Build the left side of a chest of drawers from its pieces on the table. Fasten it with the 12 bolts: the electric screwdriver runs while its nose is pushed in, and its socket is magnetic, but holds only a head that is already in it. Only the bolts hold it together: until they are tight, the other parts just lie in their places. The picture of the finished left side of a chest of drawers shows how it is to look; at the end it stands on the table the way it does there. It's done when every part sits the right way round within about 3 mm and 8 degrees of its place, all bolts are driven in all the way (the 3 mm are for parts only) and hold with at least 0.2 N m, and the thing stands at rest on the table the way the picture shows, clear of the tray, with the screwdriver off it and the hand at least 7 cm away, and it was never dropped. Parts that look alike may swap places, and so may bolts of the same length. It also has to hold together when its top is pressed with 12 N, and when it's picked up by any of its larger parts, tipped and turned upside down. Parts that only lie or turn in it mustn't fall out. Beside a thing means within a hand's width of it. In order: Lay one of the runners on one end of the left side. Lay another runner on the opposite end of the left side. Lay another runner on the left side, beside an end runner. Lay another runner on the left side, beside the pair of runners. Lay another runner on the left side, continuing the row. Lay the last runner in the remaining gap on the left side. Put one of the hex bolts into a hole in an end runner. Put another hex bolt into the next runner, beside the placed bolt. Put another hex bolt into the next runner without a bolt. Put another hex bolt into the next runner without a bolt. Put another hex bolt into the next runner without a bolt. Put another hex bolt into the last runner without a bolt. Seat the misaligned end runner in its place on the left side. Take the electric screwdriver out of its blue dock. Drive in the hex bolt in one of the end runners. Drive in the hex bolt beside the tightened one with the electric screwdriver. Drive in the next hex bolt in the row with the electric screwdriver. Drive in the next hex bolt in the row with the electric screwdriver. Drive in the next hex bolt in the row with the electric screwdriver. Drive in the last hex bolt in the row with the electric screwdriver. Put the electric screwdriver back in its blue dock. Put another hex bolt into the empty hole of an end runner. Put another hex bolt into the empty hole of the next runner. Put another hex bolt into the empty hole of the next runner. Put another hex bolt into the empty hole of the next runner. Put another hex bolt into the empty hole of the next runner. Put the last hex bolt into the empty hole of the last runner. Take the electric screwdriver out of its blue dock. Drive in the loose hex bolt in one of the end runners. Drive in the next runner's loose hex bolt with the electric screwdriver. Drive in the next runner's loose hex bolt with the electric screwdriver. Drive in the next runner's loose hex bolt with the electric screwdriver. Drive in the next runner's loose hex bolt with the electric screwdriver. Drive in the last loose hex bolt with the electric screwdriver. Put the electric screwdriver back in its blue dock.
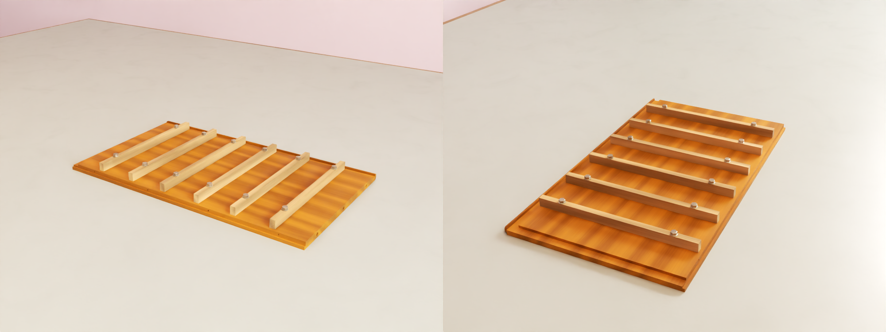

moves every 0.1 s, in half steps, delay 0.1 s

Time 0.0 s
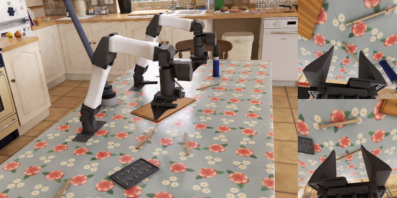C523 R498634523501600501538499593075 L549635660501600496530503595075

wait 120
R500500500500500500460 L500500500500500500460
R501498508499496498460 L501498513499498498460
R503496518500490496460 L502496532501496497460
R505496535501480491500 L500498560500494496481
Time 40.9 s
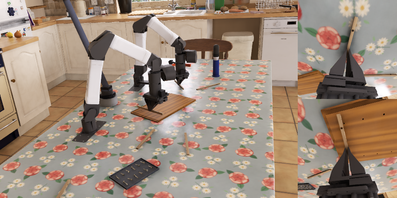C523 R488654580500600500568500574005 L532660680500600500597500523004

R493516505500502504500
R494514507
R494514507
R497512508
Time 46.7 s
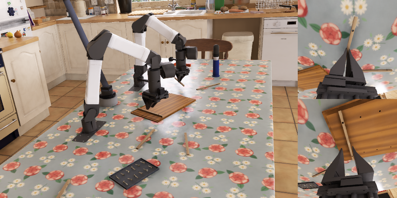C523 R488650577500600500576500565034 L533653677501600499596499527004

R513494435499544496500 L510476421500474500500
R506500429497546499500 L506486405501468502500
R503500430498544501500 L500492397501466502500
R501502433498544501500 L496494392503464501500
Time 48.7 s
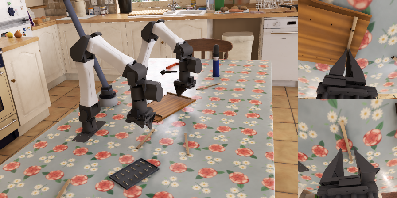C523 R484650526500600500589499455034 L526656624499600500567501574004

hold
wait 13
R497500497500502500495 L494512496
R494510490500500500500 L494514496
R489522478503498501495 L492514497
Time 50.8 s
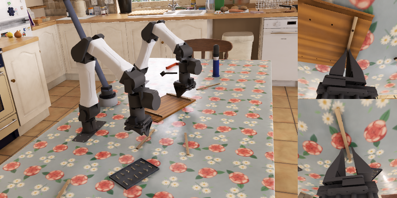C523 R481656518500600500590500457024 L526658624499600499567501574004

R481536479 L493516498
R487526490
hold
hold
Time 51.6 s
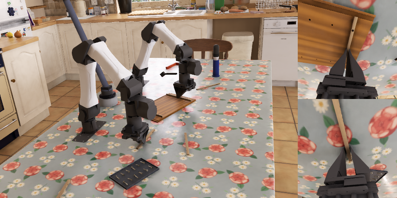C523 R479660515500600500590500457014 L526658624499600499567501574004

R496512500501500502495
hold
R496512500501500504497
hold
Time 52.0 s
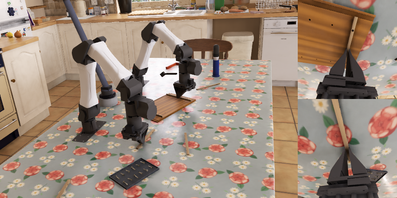C523 R479660515500600500591500457009 L526658624499600499567501574004

R496510500
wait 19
L495514498501500502514
L495514498501500502510
hold
hold
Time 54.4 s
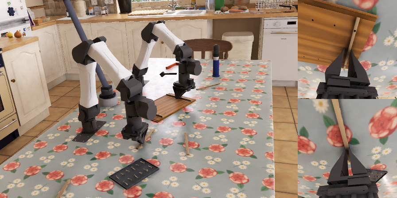C523 R479660515500600500591500457009 L525658623498600499567502574014

L499508503
L502490499501500497500
L506476498500500494500
L507470497
L506470493497500493500
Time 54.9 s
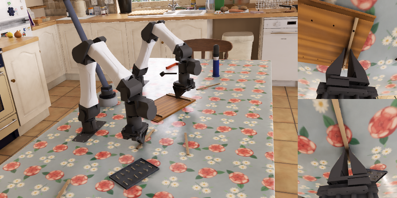C523 R479660515500600500591500457009 L525657623499600500567501574014

L505474491
hold
hold
hold
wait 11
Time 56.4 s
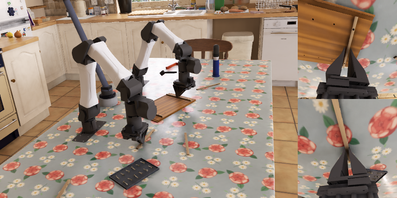C523 R479660515500600500591500457009 L525656623499600499567501574014

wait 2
R496506500501500502500 L502480495
R499490496500500500500 L502472495
R505470496499500498500 L502464493497498493500
R515450505502502495500 L498460490496496484500
R530438516505502491500 L495462487496494478515
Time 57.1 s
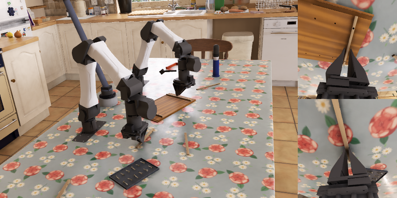C523 R479657515500600502590501457009 L525652622503600499566499575014

R545442538515504488500 L490468480495492470500
R559452563526504485500 L487476477493488466500
R566456581535506484500 L485482474490484463500
R569460587540506486500 L487482473487484462500
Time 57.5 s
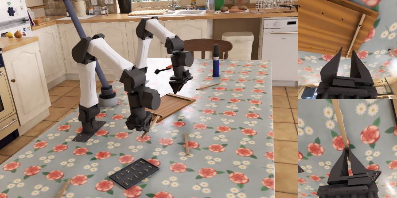C523 R488648525508598516589500455009 L523648618521598496560491580029

R568462591541508490500 L488480468483484462500
R565466595542508492500 L488480464479484463500
R562470596543506494500 L490480459476482466500
R556478594543506496500 L493482455475482469500
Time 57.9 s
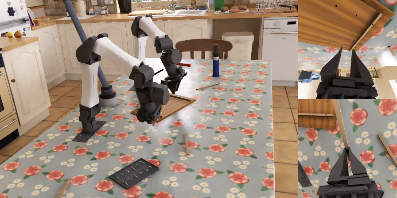C523 R499642542515590541588506453009 L521645612542590489548488587029

R549488590545506499500 L495484455476484471500
R543494588544506502500 L494488453474486472500
R536498587543504505500 L494486451473486474500
R525498580540504508500 L491484450469484476500
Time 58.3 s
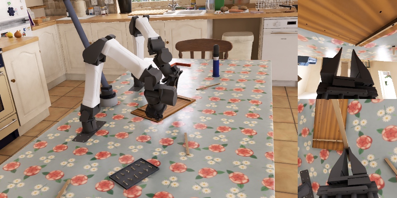C523 R507640558517576563587518455009 L520644603557580481538495592029

R515500565532502509500 L489480451467484476500
R510500548525502509500 L485478452465484477500
R507502529 L485474452466486479500
R503502518510500505500 L485472452465486482500
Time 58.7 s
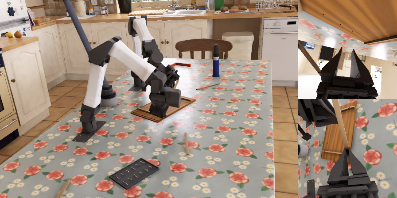C523 R510639567515565574586529458009 L518641594569567472529510595029

R502502510505500502500 L482470455463484482500
L479468457461484483500
L476464460459486484500
R500504506 L475462465458486486500
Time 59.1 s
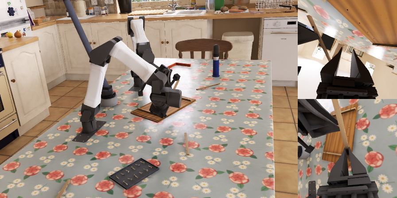C523 R510639568514565575586529458009 L514637586578553465522529593029

L472460468459486488500
L471458471457486489500
L468458474455488490500
L469462476458488491500
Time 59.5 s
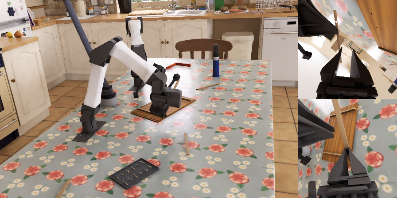C523 R510639568514565575586529458009 L509630580583538460517551585029

L476478477465490494500
L488494481475492497500
L504512488487494499500
L512522493
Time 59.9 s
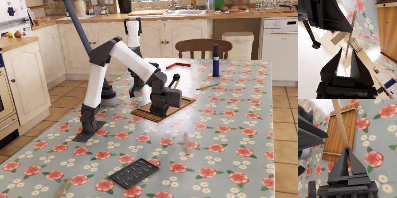C523 R510639568514565575586529458009 L506627576586530458514565575029

L511522496
L513516499
hold
L507512502
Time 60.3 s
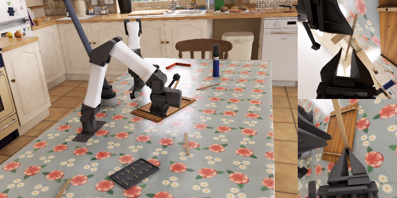C523 R510639568514565575586529458009 L507628575586529458514565575029

hold
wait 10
L504512500502500499495
L509512496500500500500
L514514492500500500497
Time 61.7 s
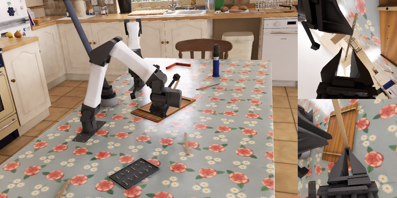C523 R510639568514565575586529458009 L507628575586529458514565574024

L522516485498500501500
L528516478498502501500
L532514477
L529510480
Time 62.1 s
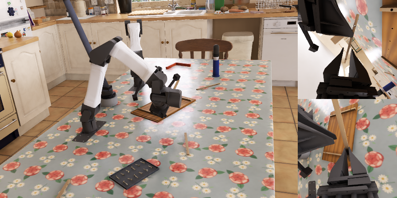C523 R510639568514565575586529458009 L511630573586528458514566574022

L521506483
L516502485
hold
hold
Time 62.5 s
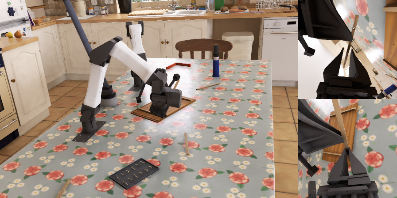C523 R510639568514565575586529458009 L514632571586528458515566574022

L505498491
L505498491498500501495
hold
L503500492498500501495
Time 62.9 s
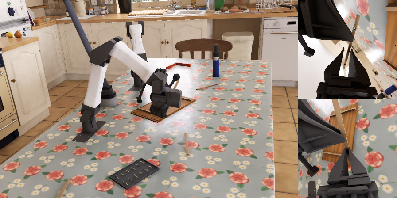C523 R510639568514565575586529458009 L515631571586528458515566574017

L504502494498500501495
L504500494498500501495
L503500492498502501497
L503500490496502501497
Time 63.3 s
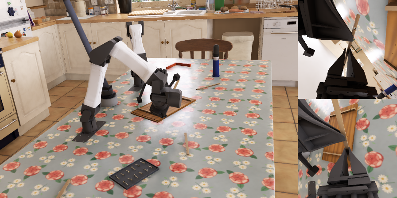C523 R510639568515565575586529458009 L515632572586529458515565575008

hold
L503498490494500502497
hold
hold
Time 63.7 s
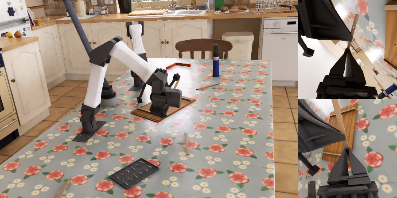C523 R510639568515565575586529458009 L515632572586529458515564575004

L502496488494502502504
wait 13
R500504506503500503515
hold
hold
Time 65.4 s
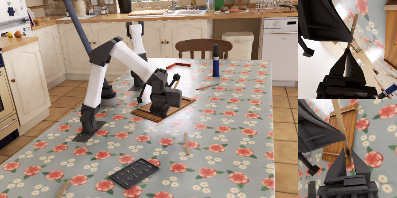C523 R510639568515565575586529458024 L515632572586529458515565575004

hold
L502496488494500500500
hold
R500500500503500501500 L506492493498502501500
R500496489500500500500 L509482501504502500500
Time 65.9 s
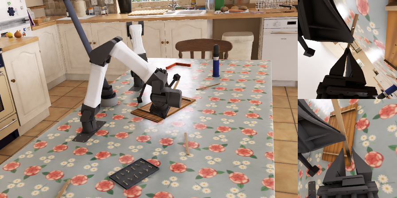C523 R510639568515565575586529458024 L515632571586528458515565574004

R498486477499498496500 L513480506513506501500
R498470462496500491500 L518480512523508504500
R494468442490500485510 L522480517530512505500
R484478422484500481500 L524478523533514506500
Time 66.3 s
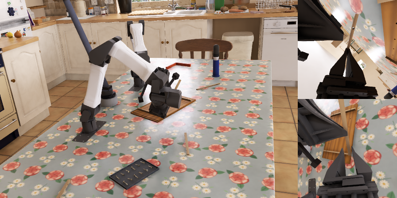C523 R509636563516565574587526458034 L517633573583537459518553583004

R475488409475500475500 L522478528533514508500
R469496398469500471500 L519480531534514510500
R463500396465498471500 L517480536535516512500
R453508396464498473500 L516480541533516513500
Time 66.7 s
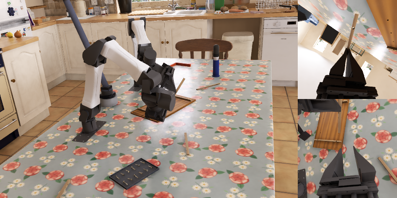C523 R504635544528574561589503455034 L520632579577551462524532592004

R445514399464498480500 L515476548531516514500
R440516401463496482500 L511474549532516515500
R434514403460496486500 L506470554530516516500
R428514406459496488500 L500468556528516517500
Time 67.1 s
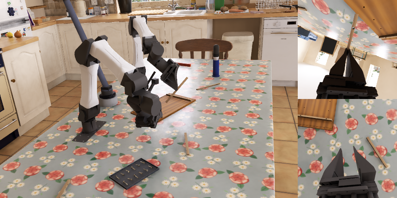C523 R494638526536583543589483458034 L522631588568566468531514594004

R421514409460496492500 L499476552526516518500
R416516413462494496500 L499490541521514515500
R409514416463494499500 L499502530518510514500
R402512420463494504500 L499508526516508513500
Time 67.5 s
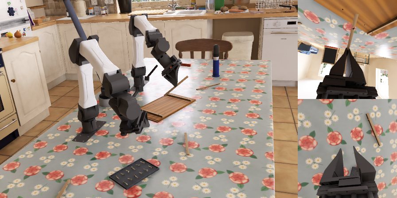C523 R480641509538590523589471466034 L522631596559577474538502592004

R397510424464494506500 L503516525519510516500
R396510432465494509500 L505534530524514523500
R397510429468494512500 L506546536528518528500
R406508425471494514500 L505548541529518529500
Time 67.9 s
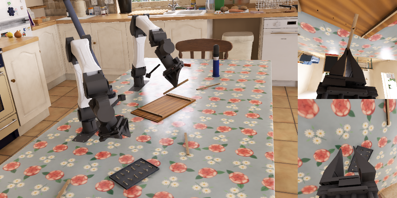C523 R461643495532595504592470475034 L522636602547586481546494589004

R417506415475496514500 L504544542526518533500
R430502403475496514500 L502538538522518534500
R435506395478496515500 L500536539520516535500
R431510396481496516500 L499534537518516534500
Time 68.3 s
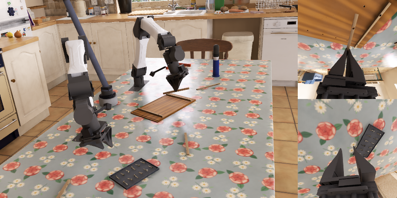C523 R447644479523597490595475481034 L522643609527596491557491581004

R426512400483498517500 L498532537516514535500
R423510402484498519500 L496528534514514535500
R417508404484498519500 L494526528511512532500
R412510408487496520500 L492526518506508526500
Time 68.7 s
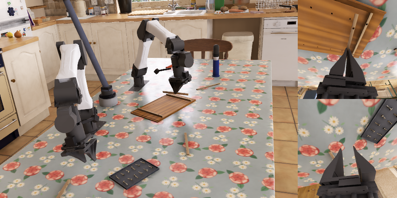C523 R433646462512597481598485485034 L522649616507600498566497575004

R408512414487498520500 L488530509505504517500
R408514420488498520500 L486534497
R418512433492500518500 L485534495502500506500
R434512447495500515500 L487530494
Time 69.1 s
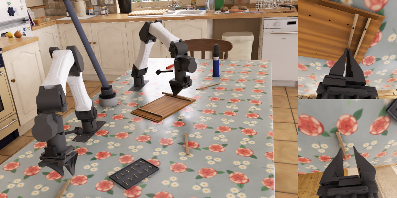C523 R417649449500597475599496486034 L521653616501600499567500574004

R456510464495500510500 L487524494
R473506476 L489520494
R485504484 L490518495
L490518497
